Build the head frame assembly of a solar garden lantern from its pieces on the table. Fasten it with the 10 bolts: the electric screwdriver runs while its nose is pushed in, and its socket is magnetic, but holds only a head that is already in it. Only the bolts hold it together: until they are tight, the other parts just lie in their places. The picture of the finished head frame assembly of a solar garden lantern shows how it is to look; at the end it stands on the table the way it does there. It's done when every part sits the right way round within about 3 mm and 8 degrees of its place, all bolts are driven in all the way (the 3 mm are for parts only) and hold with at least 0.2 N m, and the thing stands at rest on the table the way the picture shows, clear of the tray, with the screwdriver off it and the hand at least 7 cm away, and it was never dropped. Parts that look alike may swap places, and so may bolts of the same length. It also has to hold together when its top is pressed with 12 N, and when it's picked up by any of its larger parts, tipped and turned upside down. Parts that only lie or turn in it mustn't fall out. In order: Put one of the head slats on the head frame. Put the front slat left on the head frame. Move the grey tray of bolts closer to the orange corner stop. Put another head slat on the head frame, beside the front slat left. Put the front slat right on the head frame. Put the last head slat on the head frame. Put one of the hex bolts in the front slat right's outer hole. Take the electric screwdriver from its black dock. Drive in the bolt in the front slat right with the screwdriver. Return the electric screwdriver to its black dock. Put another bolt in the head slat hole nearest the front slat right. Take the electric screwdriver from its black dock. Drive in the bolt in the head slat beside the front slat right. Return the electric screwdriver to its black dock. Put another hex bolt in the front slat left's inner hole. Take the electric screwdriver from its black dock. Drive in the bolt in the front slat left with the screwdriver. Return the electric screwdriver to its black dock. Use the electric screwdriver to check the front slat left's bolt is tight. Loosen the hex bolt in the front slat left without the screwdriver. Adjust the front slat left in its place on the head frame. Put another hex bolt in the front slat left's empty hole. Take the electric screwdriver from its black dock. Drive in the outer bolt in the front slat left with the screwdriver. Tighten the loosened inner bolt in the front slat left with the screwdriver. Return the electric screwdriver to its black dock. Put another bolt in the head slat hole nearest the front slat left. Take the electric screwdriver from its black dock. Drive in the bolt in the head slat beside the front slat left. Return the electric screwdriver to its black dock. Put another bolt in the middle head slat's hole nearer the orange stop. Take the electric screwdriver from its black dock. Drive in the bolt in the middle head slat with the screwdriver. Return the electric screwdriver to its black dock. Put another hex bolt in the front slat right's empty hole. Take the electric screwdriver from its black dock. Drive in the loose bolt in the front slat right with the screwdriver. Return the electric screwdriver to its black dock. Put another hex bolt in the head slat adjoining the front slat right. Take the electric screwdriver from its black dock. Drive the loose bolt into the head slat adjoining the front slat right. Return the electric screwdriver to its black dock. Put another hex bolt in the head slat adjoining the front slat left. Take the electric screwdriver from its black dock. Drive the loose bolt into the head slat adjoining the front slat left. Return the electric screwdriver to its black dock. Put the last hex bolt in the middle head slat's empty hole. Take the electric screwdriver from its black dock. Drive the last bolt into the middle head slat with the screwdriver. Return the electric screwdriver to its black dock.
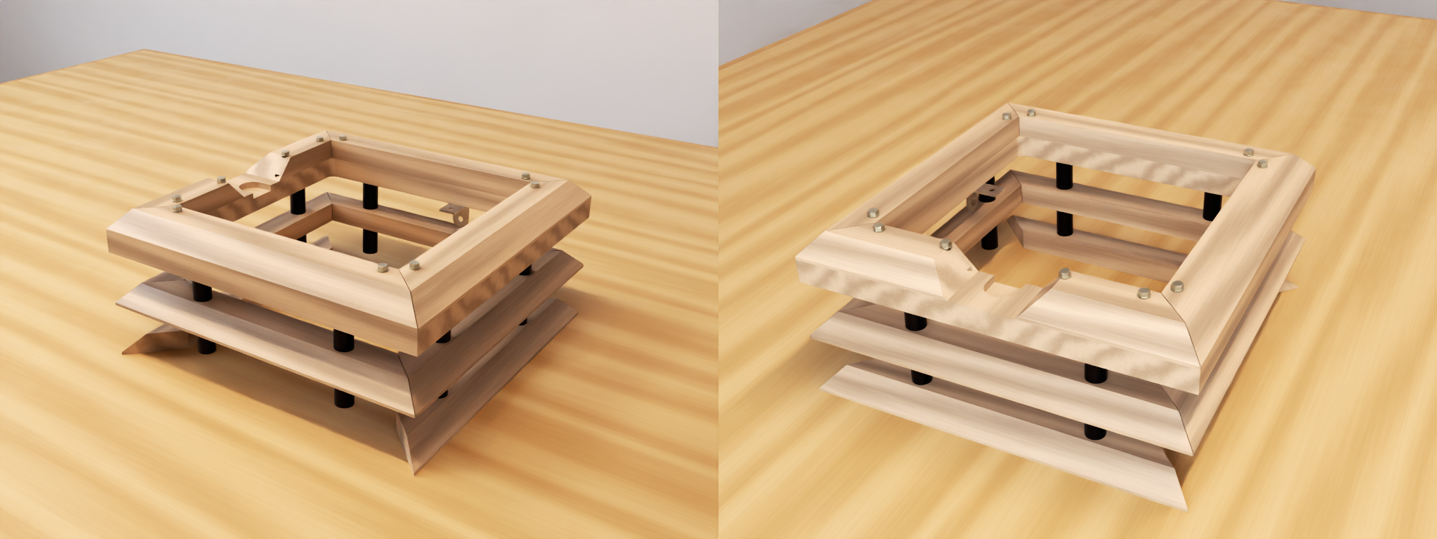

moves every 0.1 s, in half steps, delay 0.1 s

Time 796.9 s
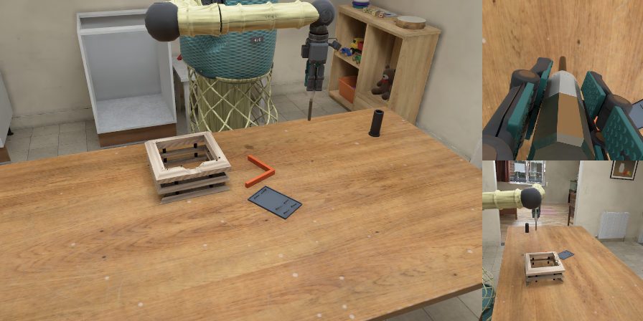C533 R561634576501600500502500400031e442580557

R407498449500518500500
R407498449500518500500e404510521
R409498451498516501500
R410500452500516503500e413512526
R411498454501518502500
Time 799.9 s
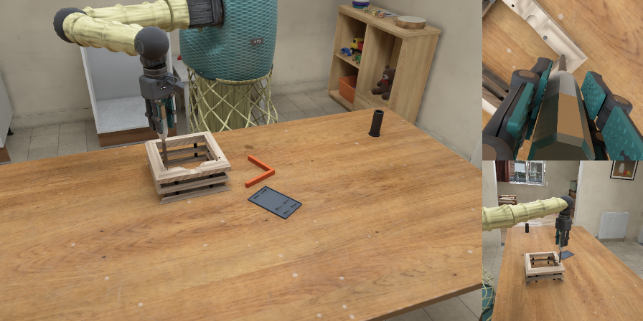C533 R445640510502600501434502425031e360593595

R501496502
hold
hold
hold
hold
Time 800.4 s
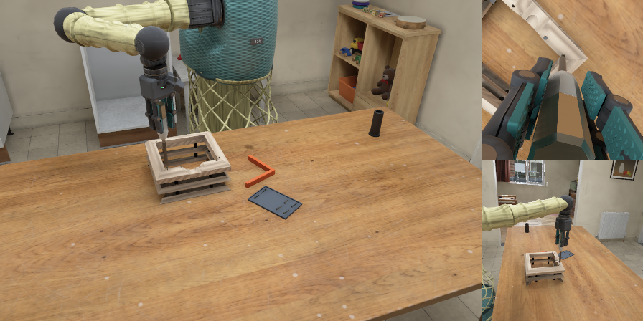C533 R445640510502600501434502425031e360593595

hold
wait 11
R501498502
R503502500
R503506500
R504508499
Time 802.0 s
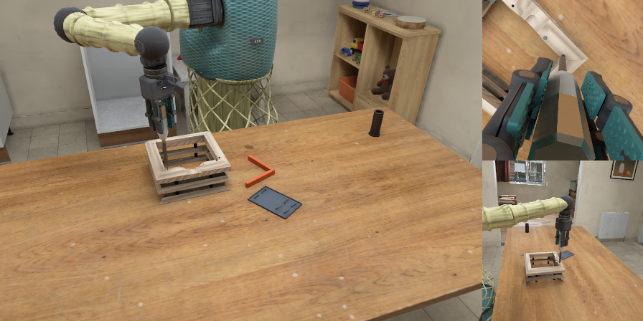C533 R445640510501600501434502425031e360593595

R504506499
R503504500
R501502502
hold
R501500502
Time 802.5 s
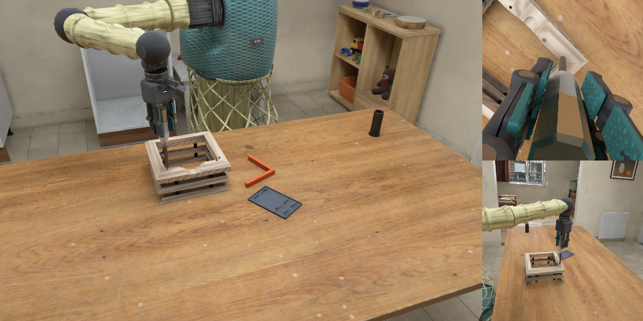C533 R445642510501600501434502425031e360593595

R503502503
R501504502
R500506500
R500508500
R500508500
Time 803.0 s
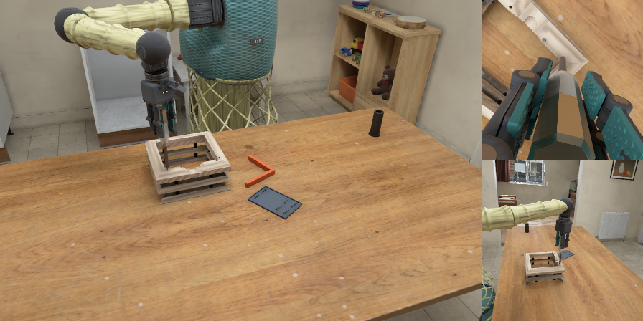C533 R445643510501600501434502425031e360593595

R501508502
R501510502
hold
hold
R501510502
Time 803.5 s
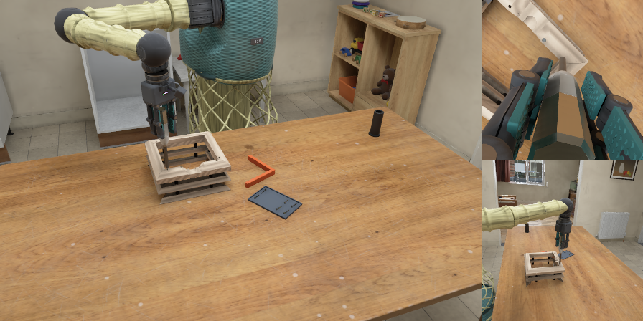C533 R445644510501600501434501425031e360593595

hold
hold
R500508500
hold
hold
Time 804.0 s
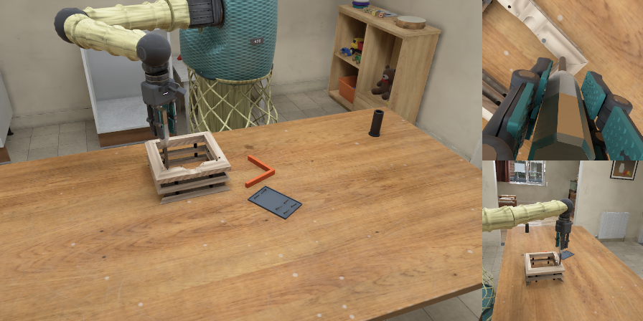C533 R445644510501600501434502425031e360593595

hold
hold
hold
R501508502
hold
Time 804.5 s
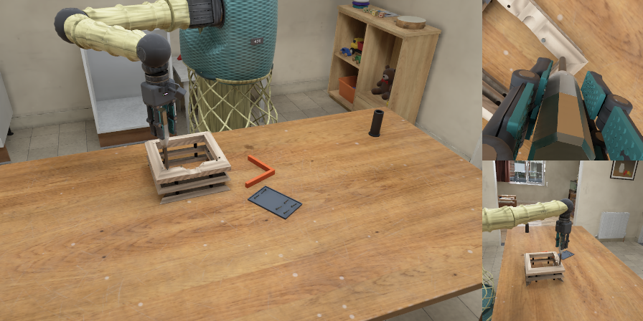C533 R445644510501600501434501425031e361593595

hold
hold
R500508500
hold
R501508502
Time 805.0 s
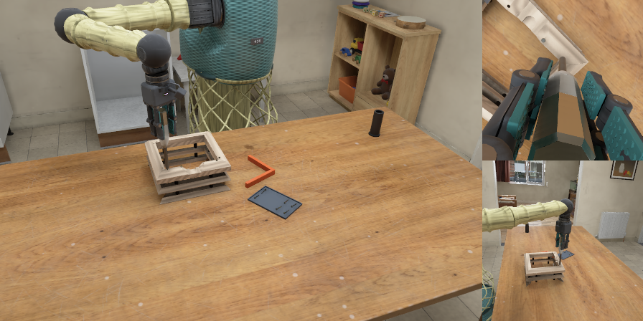C533 R445644510501600501434501425031e360593595

R501508502
hold
hold
hold
hold
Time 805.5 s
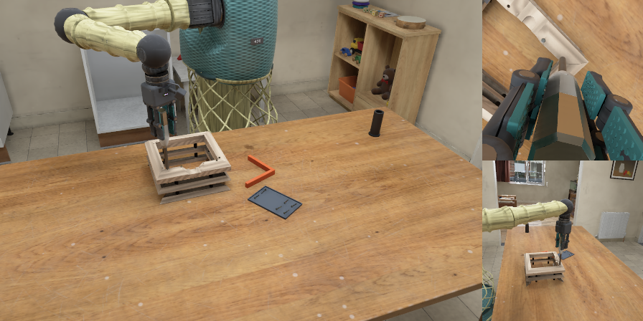C533 R445645510501600501434501425031e360593595

R500508500
hold
hold
hold
hold
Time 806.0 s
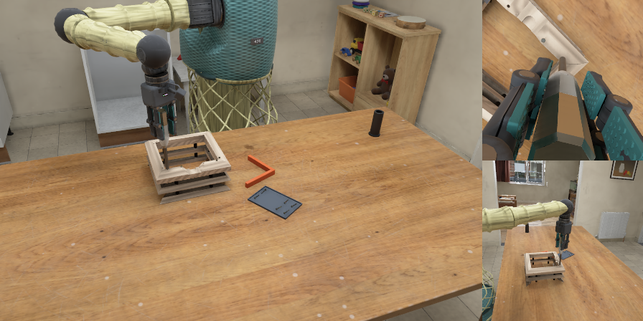C533 R445645510501600501434502425031e360594595

hold
hold
R501508502
hold
R500508500
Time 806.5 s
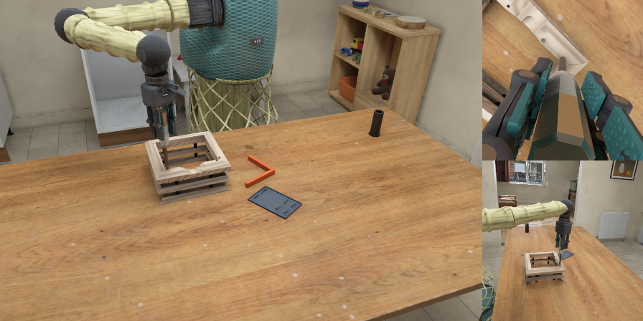C533 R445645510501600501434501425031e360594595

hold
R500508500
hold
hold
hold
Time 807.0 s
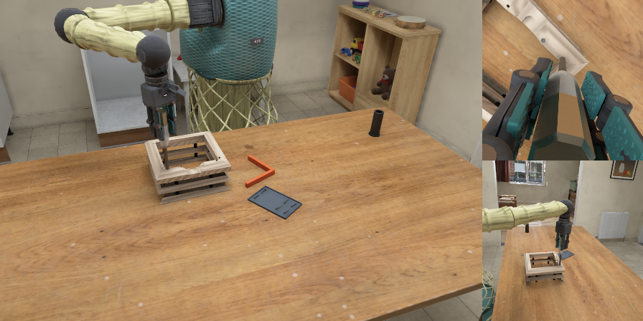C533 R445645510501600501434502425031e360594595

R502510499
hold
R501508502
R501508502
hold
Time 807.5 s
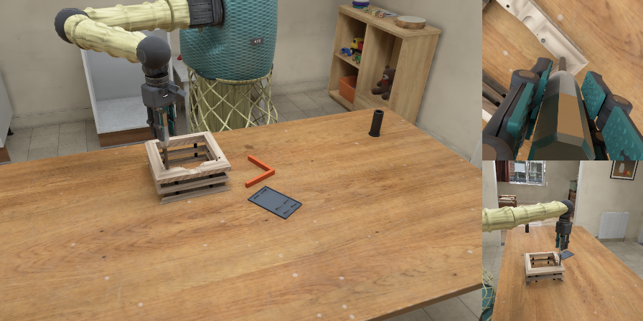C533 R445645510501600501434501425031e361594595

hold
hold
hold
hold
hold
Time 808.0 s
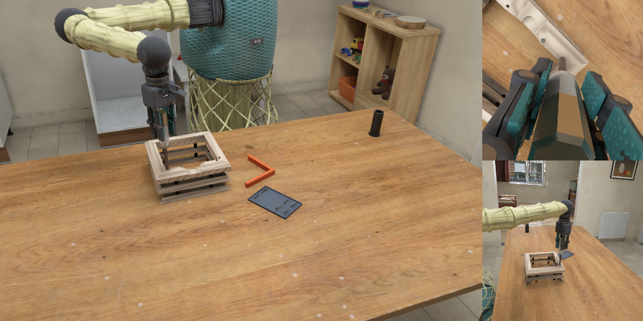C533 R445645510501600501434501425031e361594595

R501510502
hold
hold
hold
hold
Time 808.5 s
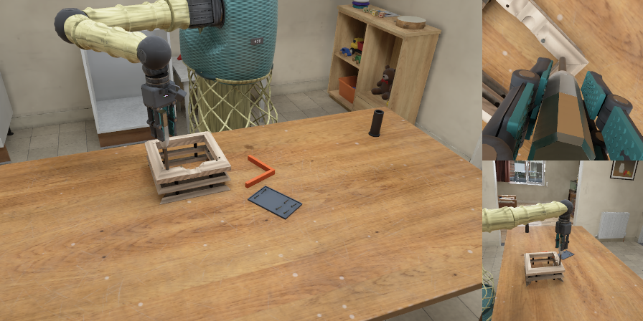C533 R445646510501600501434501425031e360594595

hold
hold
hold
R501510502
hold
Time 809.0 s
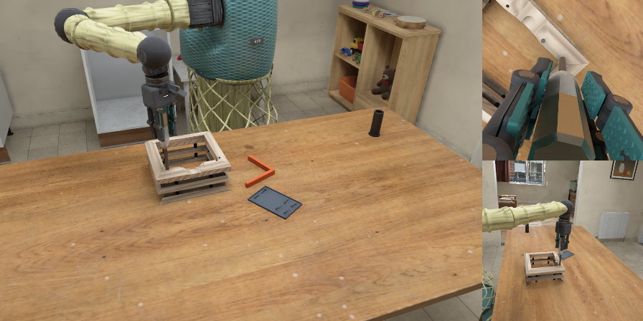C533 R446646510501600501434501425031e360594595

hold
R500508500
hold
R500510500
hold
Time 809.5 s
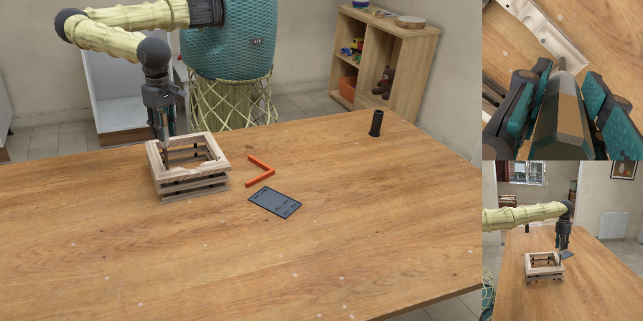C533 R445646510501600501434501425031e360594595

hold
hold
hold
hold
hold
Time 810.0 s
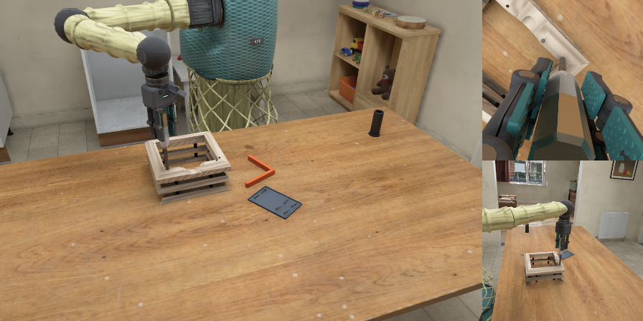C533 R445646510501600501434501425031e360594595

hold
hold
hold
hold
hold
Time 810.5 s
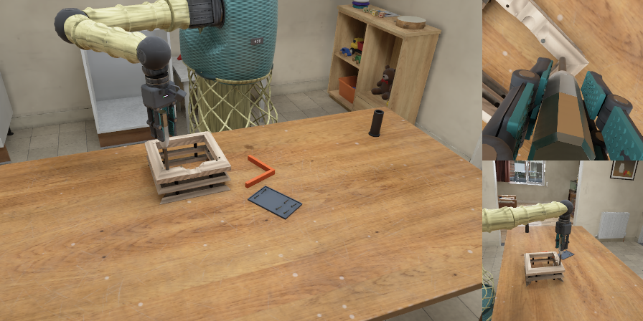C533 R445646510501600501434501425031e360594595

hold
hold
hold
hold
hold
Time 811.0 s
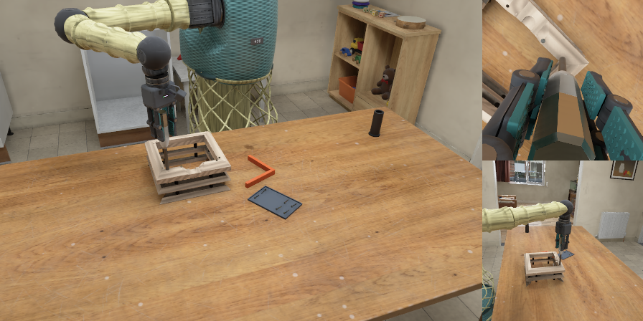C533 R445646510501600501434501425031e360594595

hold
hold
hold
hold
hold
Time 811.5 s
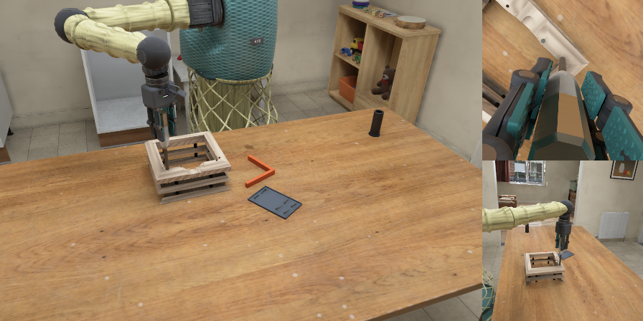C533 R445646510501600501434501425031e360594595

hold
hold
hold
R501508502
R501504502
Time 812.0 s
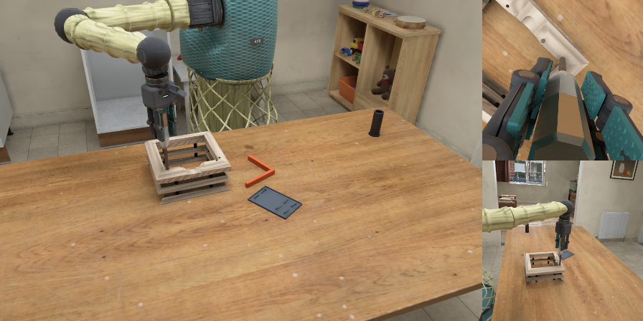C533 R445646510501600501434501425031e360594595

R501500502
R501496502
R501490502
R500484503
R504476505
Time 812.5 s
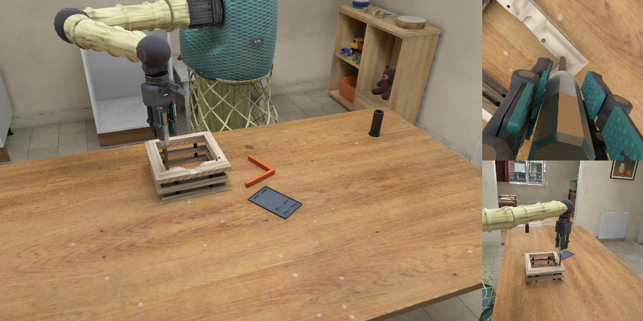C533 R445645510501600501434501425031e360593595

R509470505
R523480510
R534492514501500502500
R538498515
R535498515
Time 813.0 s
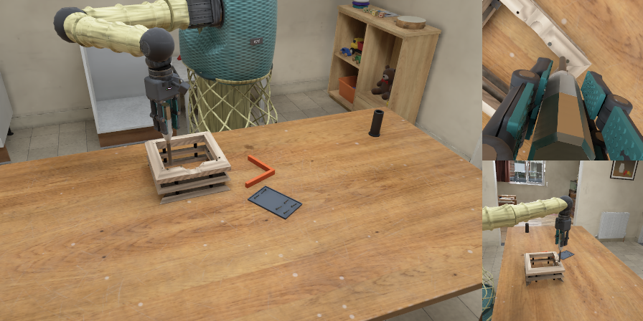C533 R449641511501600501434502425031e362592594

R528498513
R519498511
hold
R501498502
hold
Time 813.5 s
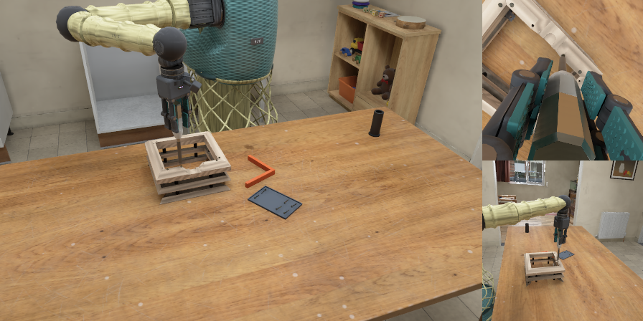C533 R455641514501600501434502425031e364591592

hold
hold
hold
hold
hold
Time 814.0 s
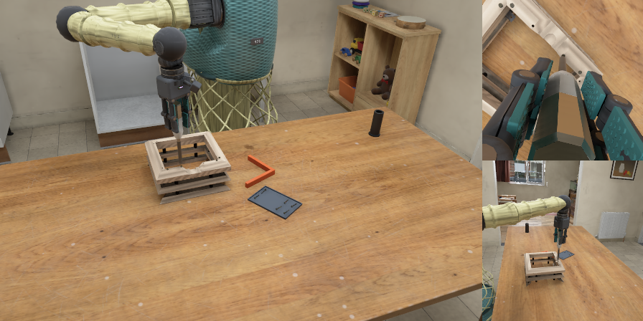C533 R455641514501600501434502425031e364591592

hold
hold
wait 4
R503498500e503508497
R504502499
R504504499
